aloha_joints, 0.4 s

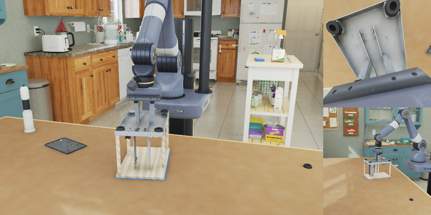R joints -6 39 88 0 53 -6, 514 47 159, 0 -1 -100, 21 -98 0, 35. Torso joints 512. Base. Camera 1422 394 484, -92 -29 -28, -30 95 0
[-0.103, 0.678, 1.540, -0.002, 0.923, -0.101, 0.32, 0.512, 0.000, 0.000, 0.000]

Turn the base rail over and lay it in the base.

[-0.105, 0.677, 1.541, -0.002, 0.922, -0.100, 0.43, 0.512, 0.000, 0.000, 0.000]
